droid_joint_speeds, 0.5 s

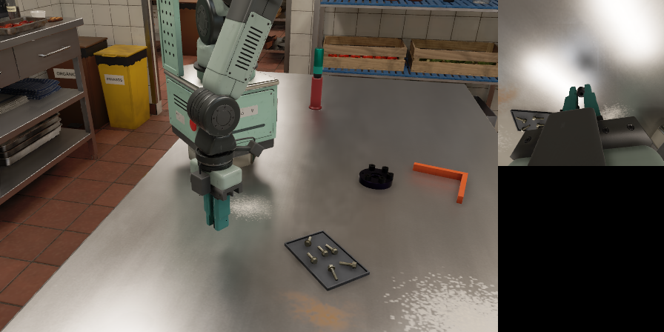R joints 96 53 -31 120 67 27 -13, -215 -371 829, -1 0 -100, -21 98 0, 15. Camera -540 -1012 1318, 47 76 -46, 85 -53 0

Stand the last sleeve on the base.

[-0.49, -0.13, 0.17, 0.21, 0.09, -0.19, 0.24, 1.00]
